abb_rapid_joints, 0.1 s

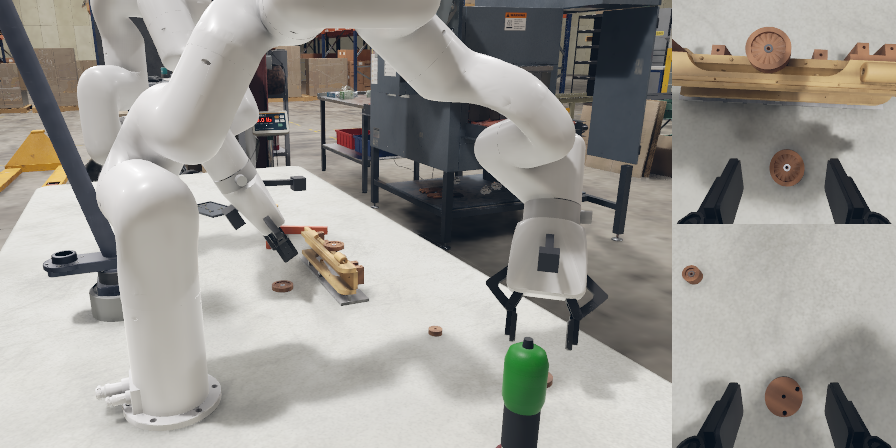R joints 11 31 -20 105 -16 65 133, 538 -467 837, -33 -38 -87, -75 66 0, 65. L joints 40 0 23 146 -54 34 112, 298 -12 851, 49 3 -87, 4 -100 -1, 65. Camera 37 -1019 1201, 34 90 -29, 94 -35 -1
T_ROB_R: MoveAbsJ [11.3,30.6,-19.7,104.6,-16.3,64.5,133.4], vmax, fine, tool0;
T_ROB_R: g_MoveTo 64.8;
T_ROB_L: MoveAbsJ [40.2,0.4,23.2,145.6,-54.2,33.7,111.7], vmax, fine, tool0;
T_ROB_L: g_MoveTo 64.6;

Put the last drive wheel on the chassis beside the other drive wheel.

T_ROB_R: MoveAbsJ [11.3,30.8,-19.7,105.1,-16.4,63.6,133.5], vmax, fine, tool0;
T_ROB_L: MoveAbsJ [40.0,3.5,23.0,145.2,-60.6,32.6,116.8], vmax, fine, tool0;
